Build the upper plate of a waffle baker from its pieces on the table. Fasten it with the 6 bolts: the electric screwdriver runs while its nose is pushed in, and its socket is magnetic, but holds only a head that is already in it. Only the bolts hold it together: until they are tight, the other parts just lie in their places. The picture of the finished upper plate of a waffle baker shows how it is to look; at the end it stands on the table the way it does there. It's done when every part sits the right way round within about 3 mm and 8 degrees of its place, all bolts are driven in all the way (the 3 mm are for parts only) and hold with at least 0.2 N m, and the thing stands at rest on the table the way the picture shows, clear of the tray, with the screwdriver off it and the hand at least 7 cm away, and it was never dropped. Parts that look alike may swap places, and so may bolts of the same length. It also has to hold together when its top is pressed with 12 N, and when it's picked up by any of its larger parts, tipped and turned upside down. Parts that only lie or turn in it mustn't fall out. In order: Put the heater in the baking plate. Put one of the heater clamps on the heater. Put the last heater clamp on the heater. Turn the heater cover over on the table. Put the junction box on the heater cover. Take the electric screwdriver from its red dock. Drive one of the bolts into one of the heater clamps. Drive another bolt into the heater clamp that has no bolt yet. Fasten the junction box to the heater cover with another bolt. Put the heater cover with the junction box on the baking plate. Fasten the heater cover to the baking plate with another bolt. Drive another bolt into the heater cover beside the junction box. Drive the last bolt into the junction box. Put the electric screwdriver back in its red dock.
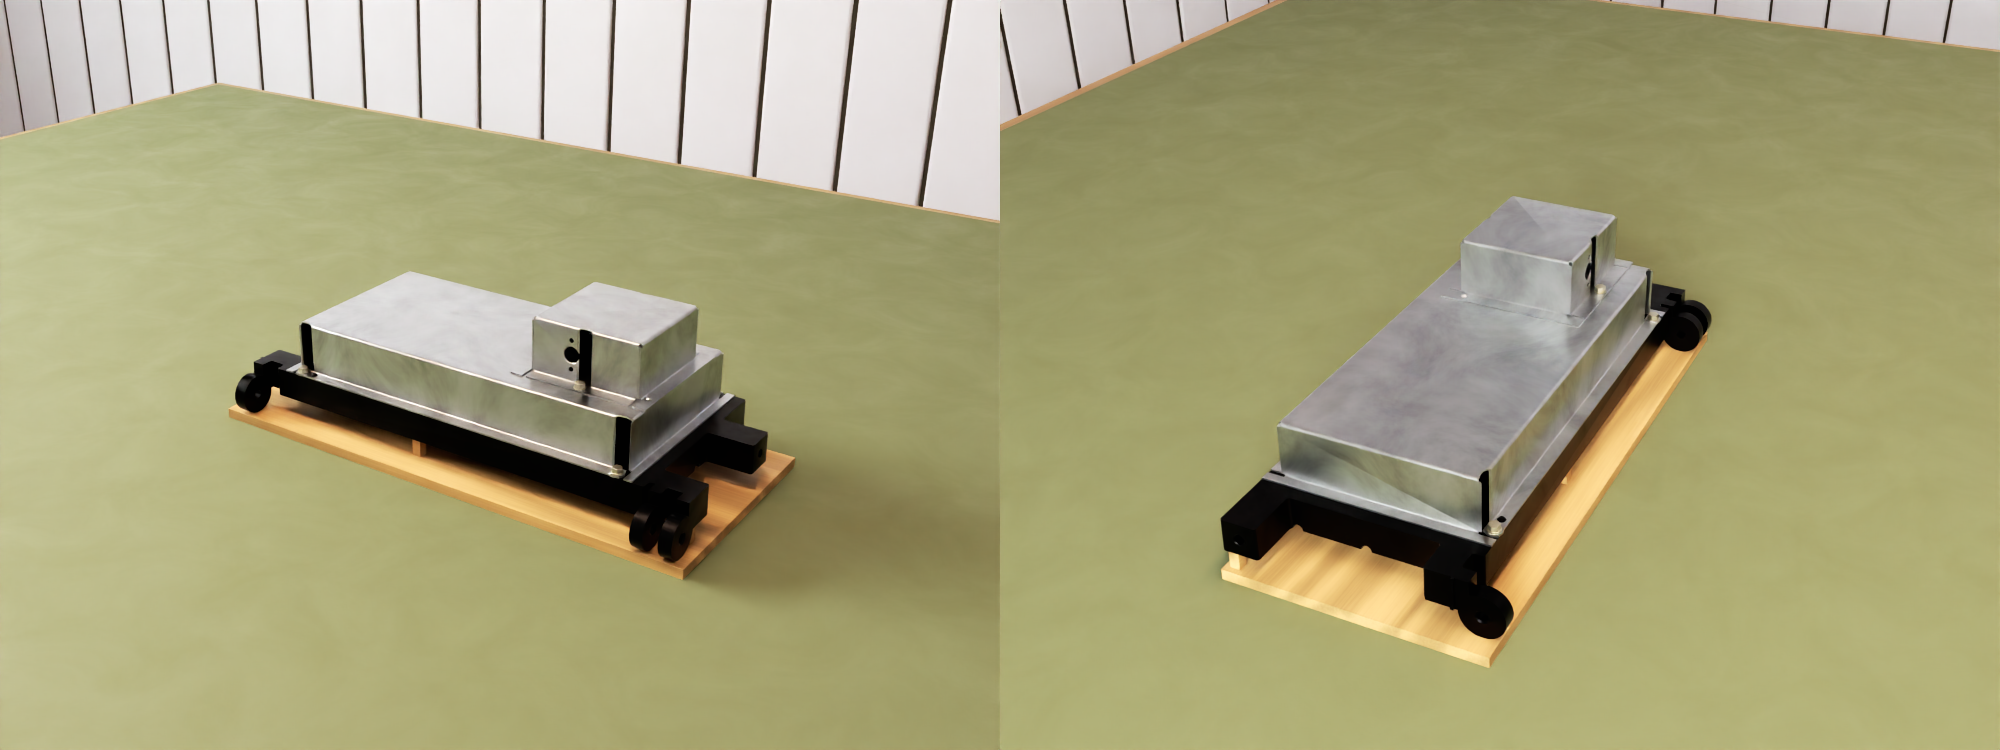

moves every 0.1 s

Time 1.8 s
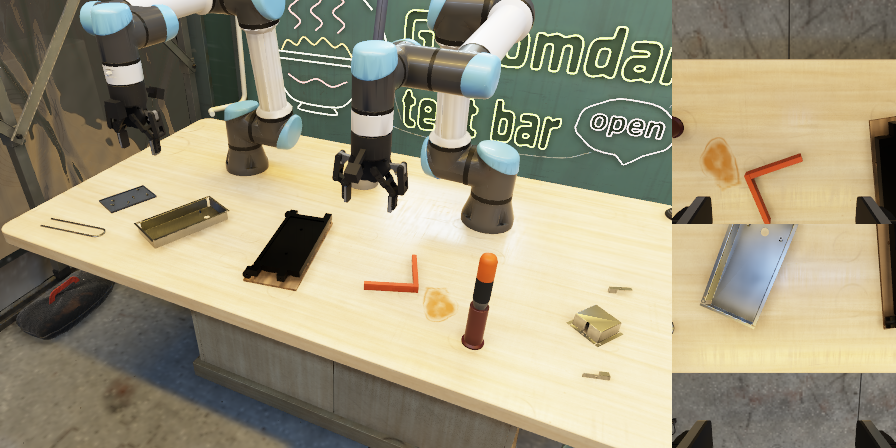C533 R386624519500600500590500457085 L514630468500600500410500543085

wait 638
R499501500
R498502501500501500500
R492507505500505500500
R484513511500510500500
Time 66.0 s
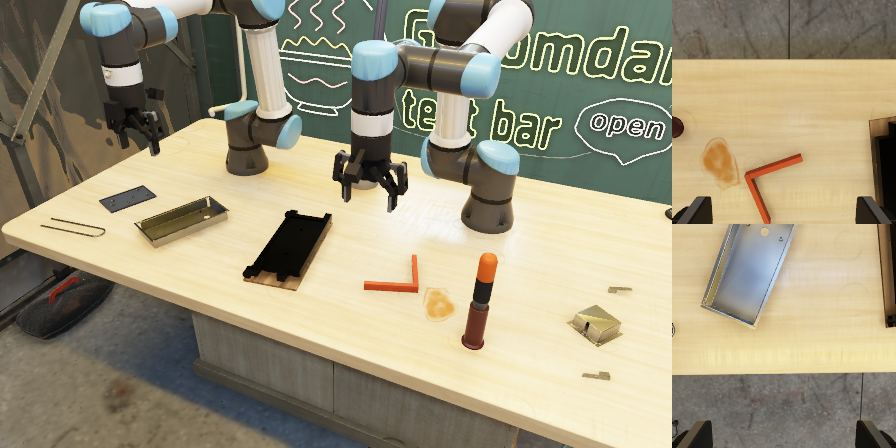C533 R384625520500600500589500455085 L514630468500600500410500543085

R475521515500514500477
R469526517500517500500
R466529517500519500500
R465530518500520500500
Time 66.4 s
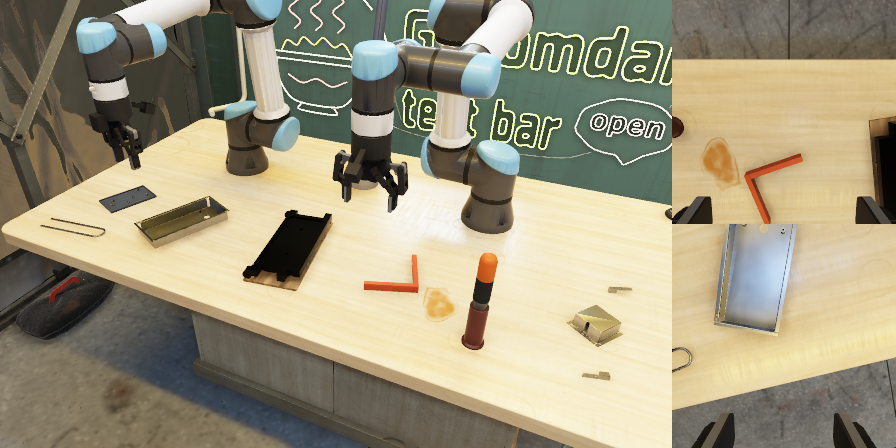C533 R371636527500600500575500434062 L514630468500600500410500543085

R466531519500520501500
R467531521500520501500
R466531521500520501500
R465530519500519501500
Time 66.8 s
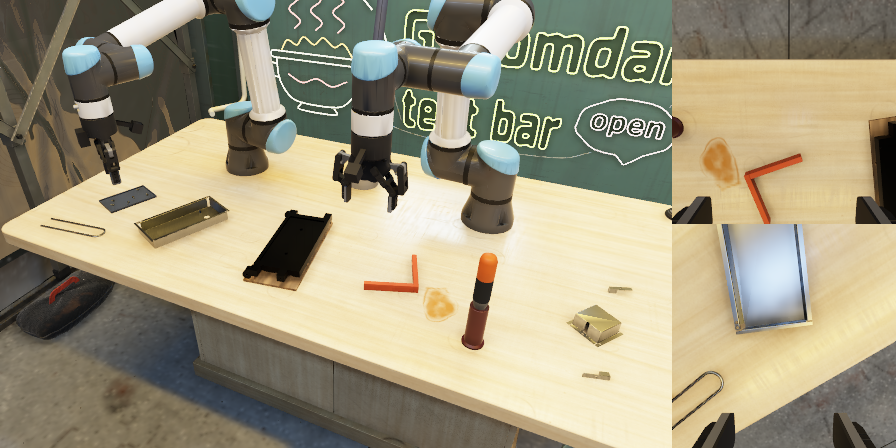C533 R358648534500600500555500416062 L514630468500600500410500543085

R465530518500519501500
R465531518500520500500
R466529517500520500500
R465530518500520501500
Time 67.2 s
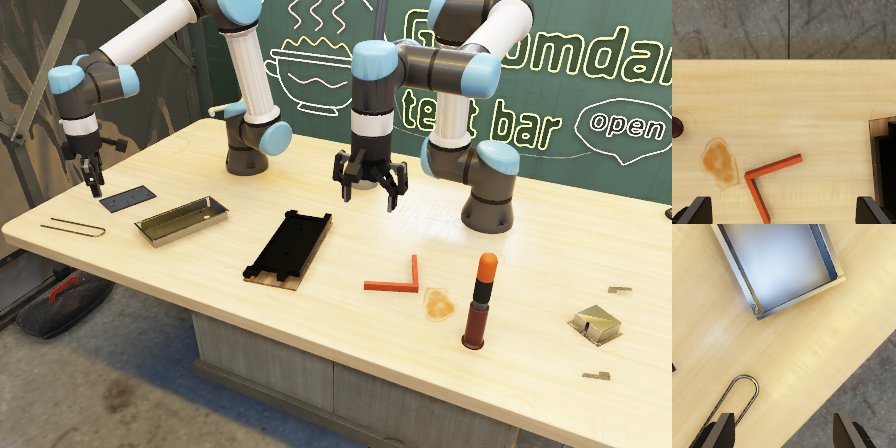C533 R341663543501600500523500403062 L514630468500600500410500543085

R465529518500519501500
R465529518500519501500
R466529518500520501500
R467530519500519501500
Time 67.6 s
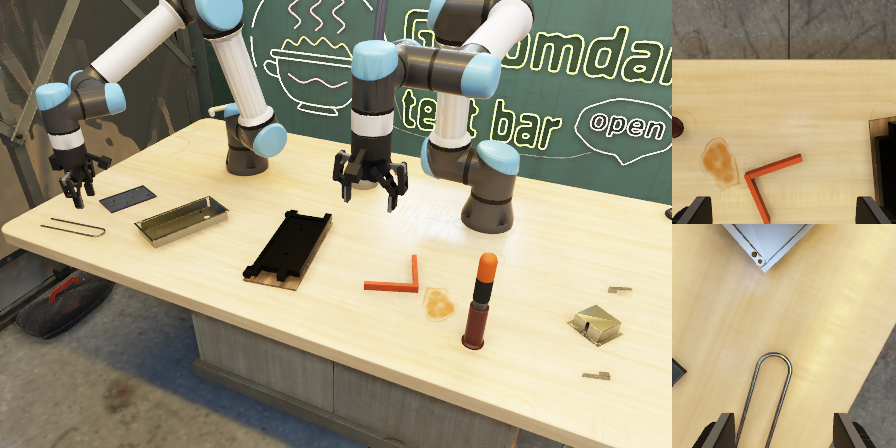C533 R326676551500600500494500400062 L514630468500600500410500543085

R469531518500517501500
R473529515500515501500
R480523510500511500500
R488515505500506500500
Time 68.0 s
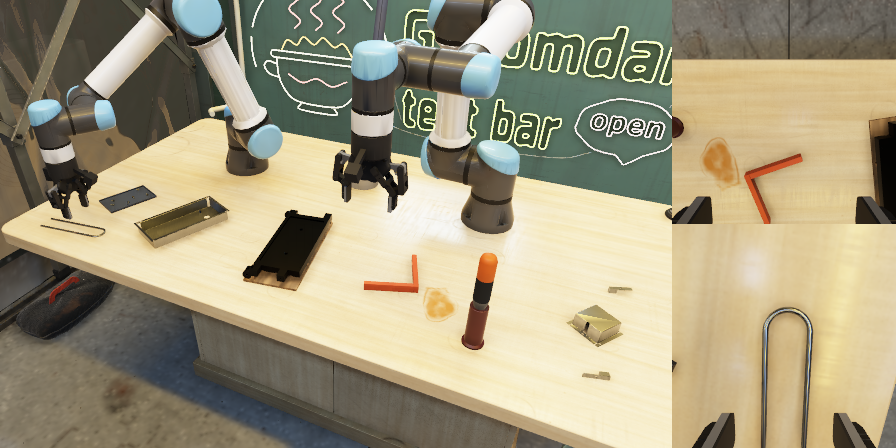C533 R314688558501600500471500404062 L514630468500600500410500543085

R494508502500503501500
R498503501
hold
R500499500
